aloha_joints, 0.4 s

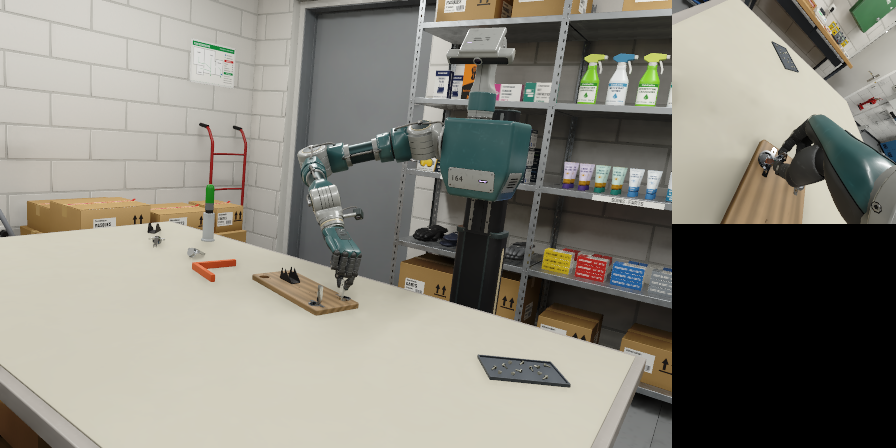R joints 58 59 -80 108 86 -41 -35, 478 -119 55, 11 2 -99, 29 96 5, 0, tips 15 36 124, 16 58 125, 6 44 65, -10 42 57, -21 41 52. Torso joints 679. Base. Camera 1480 583 420, -79 -59 -18, -61 79 9
[1.005, 1.037, -1.394, 1.879, 1.500, -0.707, -0.613, 0.00, 0.015, 0.036, 0.124, 0.016, 0.058, 0.125, 0.006, 0.044, 0.065, -0.010, 0.042, 0.057, -0.021, 0.041, 0.052, 0.679, 0.000, 0.000, 0.000]

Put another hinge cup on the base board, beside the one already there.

[1.002, 0.996, -1.377, 1.779, 1.653, -0.771, -0.707, 0.00, 0.016, 0.042, 0.122, 0.017, 0.051, 0.123, 0.006, 0.044, 0.064, -0.010, 0.042, 0.057, -0.021, 0.040, 0.053, 0.679, 0.000, 0.000, 0.000]
